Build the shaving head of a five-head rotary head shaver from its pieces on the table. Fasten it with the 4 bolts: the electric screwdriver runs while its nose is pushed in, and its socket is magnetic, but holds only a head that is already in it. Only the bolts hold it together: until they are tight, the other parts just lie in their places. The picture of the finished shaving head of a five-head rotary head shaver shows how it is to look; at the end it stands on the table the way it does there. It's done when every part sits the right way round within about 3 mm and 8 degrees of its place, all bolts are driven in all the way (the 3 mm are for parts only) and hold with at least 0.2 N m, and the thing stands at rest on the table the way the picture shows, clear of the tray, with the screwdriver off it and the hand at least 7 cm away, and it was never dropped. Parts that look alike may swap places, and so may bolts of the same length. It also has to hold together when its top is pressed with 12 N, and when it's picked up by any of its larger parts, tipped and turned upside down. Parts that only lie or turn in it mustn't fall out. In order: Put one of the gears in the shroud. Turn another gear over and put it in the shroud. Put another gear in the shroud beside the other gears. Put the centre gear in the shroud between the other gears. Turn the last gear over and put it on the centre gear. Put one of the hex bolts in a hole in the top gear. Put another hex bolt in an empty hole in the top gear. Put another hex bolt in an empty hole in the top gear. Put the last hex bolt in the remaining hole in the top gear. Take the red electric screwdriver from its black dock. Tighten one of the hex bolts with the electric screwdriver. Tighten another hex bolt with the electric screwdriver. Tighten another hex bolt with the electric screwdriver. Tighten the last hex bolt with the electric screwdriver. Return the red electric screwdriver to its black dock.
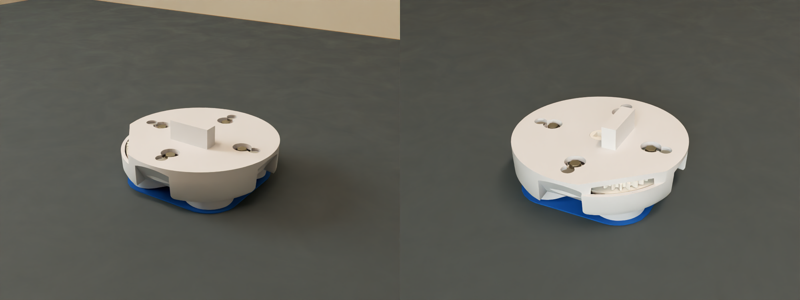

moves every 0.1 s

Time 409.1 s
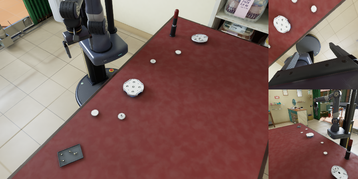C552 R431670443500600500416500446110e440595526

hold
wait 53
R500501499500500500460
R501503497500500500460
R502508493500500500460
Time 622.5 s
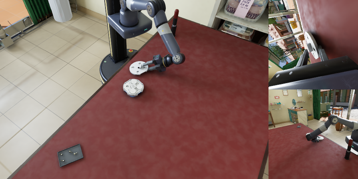C552 R518736482415550518549587490037e533658532

R503499500
R503499500
R503500500
R504500499
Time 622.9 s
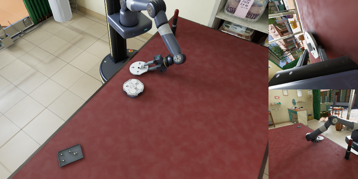C552 R519736482415550518549587490037e534659532

R504499499
R503499500
R503499500
R503499500
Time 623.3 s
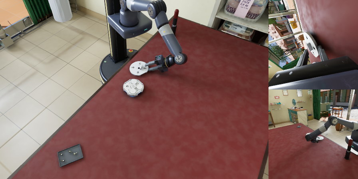C552 R521736481415550518549587490036e534660532

R502500500
R501500500
hold
hold
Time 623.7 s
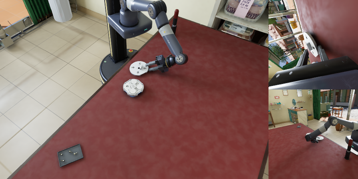C552 R522736481415550518549587490036e535661532

hold
hold
hold
hold
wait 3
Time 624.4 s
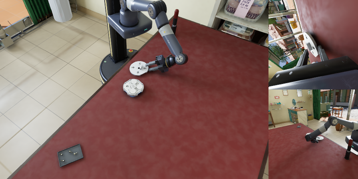C552 R522736481415550518549587490036e535661532

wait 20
R500498501
R502496500
R503491500
R503485500
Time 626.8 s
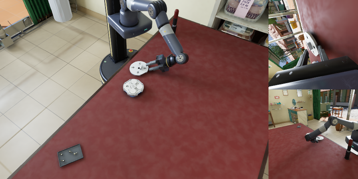C552 R523734481415550518549587490036e535660532

R501477501
R499470504
R494467510
R490467516
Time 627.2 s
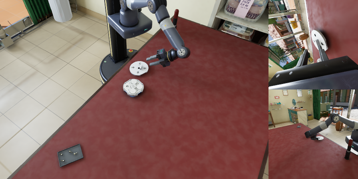C552 R522722483415550518549587490036e534651535

R488470519
R488477518
R490485514
R493491509
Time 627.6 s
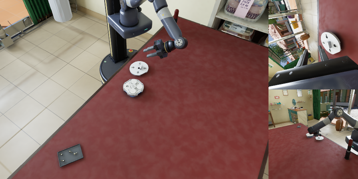C552 R518712490415550517549587490036e530638541

R497496505
hold
hold
hold
hold
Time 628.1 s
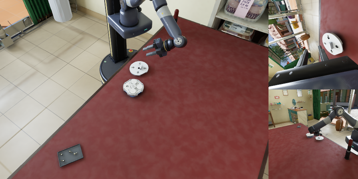C552 R517711491415550518549587490036e530636542

B502494500
B507482500
B513468500
B518457500
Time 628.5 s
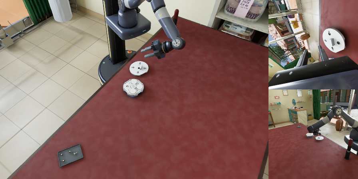C552 R513711485415550518549587490036e525636535

B520451500
B521449500
B520451500
B517458500
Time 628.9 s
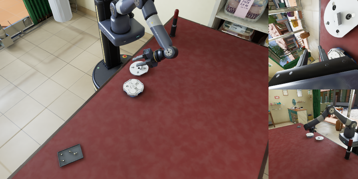C552 R499711465415550518549587490036e511636516

B512470500
B506485500
hold
hold
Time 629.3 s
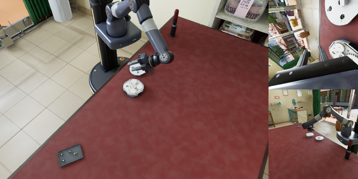C552 R494711458415550518549587490036e506636509

hold
hold
hold
hold
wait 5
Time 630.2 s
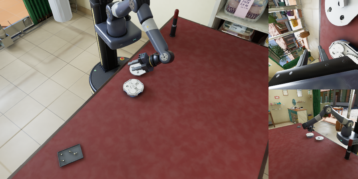C552 R494711458415550518549587490036e506636509

R499500501500500499503
R501501503500500497500
R502502506499500494495
R504504510498500490500
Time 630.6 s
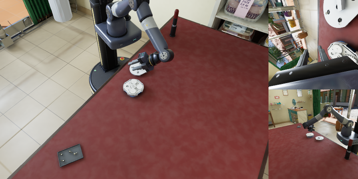C552 R495712460418555517554583490034e506634510

R507507514497501484500
R510509518497501479500
R511511521496501476500
R512512523496501475500
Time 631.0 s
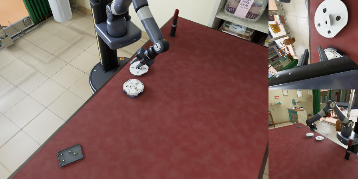C552 R499717468440579514577562485034e500623517

R513511523496501475500
R513511522496501475500
R513512522496501474500
R512512522497501474500
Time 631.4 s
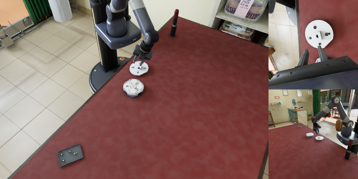C552 R505723478474596510594527481034e492612528

R512511522497500475500
R511509519497500478500
R509507515497501482500
R505505510498501488500
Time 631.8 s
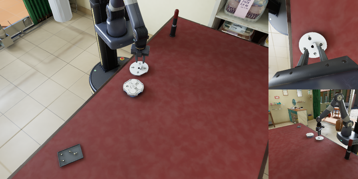C552 R510727485504600505598498480034e485606534

R502502506499500493500
hold
R500500501500500499500
hold
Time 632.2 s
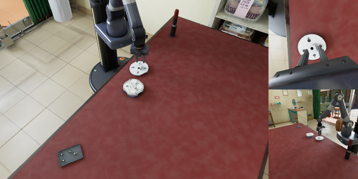C552 R510727486508600504598493480034e483605535

hold
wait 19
R500502499500500500488
R501507497
R501513494500499500500
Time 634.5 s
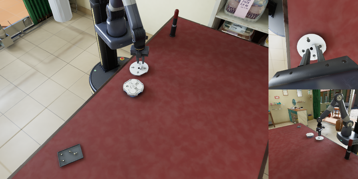C552 R511730485508600505598493480022e484606534

R501518493
R501518494
R500515498
R500511500
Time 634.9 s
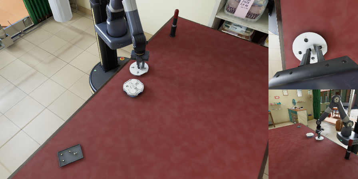C552 R511737483508600505598493481022e486610527

R500506501
R500503501
hold
hold
R499499500500500500478
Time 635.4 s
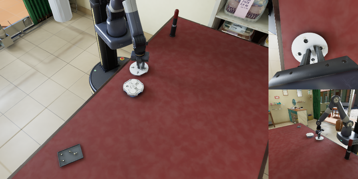C552 R511738483508600505598493481022e487611526

hold
hold
hold
hold
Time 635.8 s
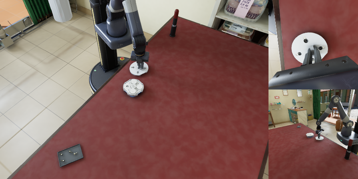C552 R511738483508600505598493481010e487611526

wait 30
R500497501
R500494501
R499488500
R499481500
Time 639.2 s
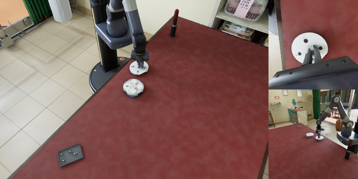C552 R511736483508600505598493481010e486610528

R499476500500501500500
R499474499500503500500
R498478497501507500500
R497483495501512500500
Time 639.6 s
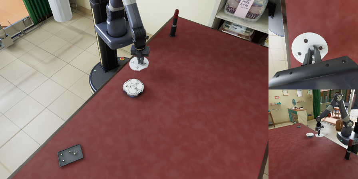C552 R511725483508600505597494475010e483606534

R497490492501518501500
R496495491502522501500
R495498490502524501500
R495499490501525502500
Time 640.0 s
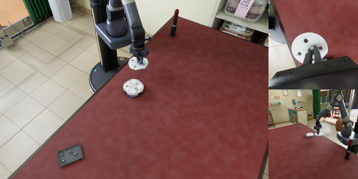C552 R509723479508600505584496446010e482606533

R495500490501525502500
R495499490501525501500
R495499490501525501500
R495499491501525501500
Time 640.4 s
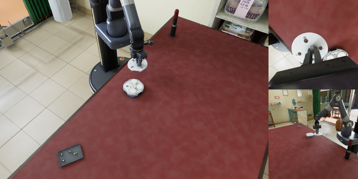C552 R507723474507600503558499418010e482607531

R494499490502525501500
R494499490502525501500
R495500490501525502500
R495499490501525502500
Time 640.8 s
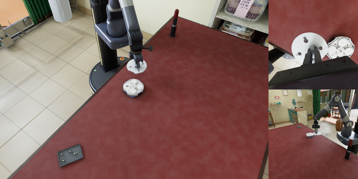C552 R505723470506600503522502403010e481609529

R495499490501525501500
R495499490501526501500
R495499490501525501500
R494499490501525501500
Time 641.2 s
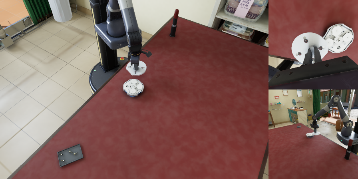C552 R503722465505600503484503401010e481610526

R494499490501526501500
R495499490501525501500
R495500490501525501500
R495500490500526501500
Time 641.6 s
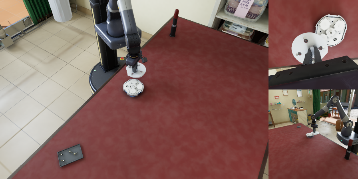C552 R501723460505600502448504415010e480612523

R495499490500526501500
R495499490501525501500
R495499490501525501500
R495499490500526501500
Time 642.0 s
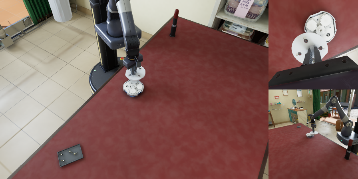C552 R499723456504600502419504441010e480613521

R495499490500526500500
R494499491501525500500
R494499490501525501500
R495499490500525501500
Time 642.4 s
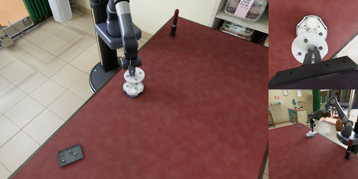C552 R496722451503600501403503478010e479615518

R496499490500525501500
R495499490500525501500
R495499490500525501500
R495499490500525500500
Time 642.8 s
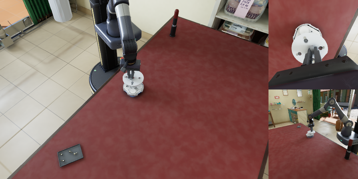C552 R494722447502600501401501516010e479617515

R495499490500526500500
R494500491500526501500
R495499491500525501500
R495499490500525501500
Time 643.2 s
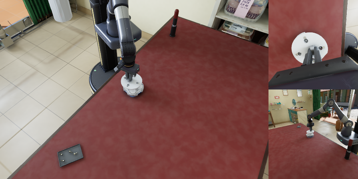C552 R492722442501600500415500552010e478620513

R495499491499523501500
R496499493499519500500
R497499495500514500500
R498499497500508500500
